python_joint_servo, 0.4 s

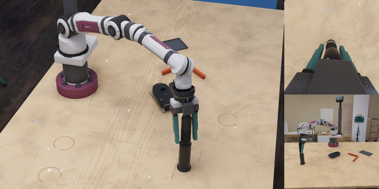R joints 31 65 35 -30 79 9, 518 -344 137, 13 -22 -97, -86 -50 0, 48. Camera 686 -1460 1160, -21 77 -60, 96 26 -1
arm.servo_j([0.539, 1.129, 0.618, -0.523, 1.375, 0.156])
arm.gripper.move(0.048)

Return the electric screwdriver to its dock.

arm.servo_j([0.518, 1.003, 0.855, -0.490, 1.242, 0.242])
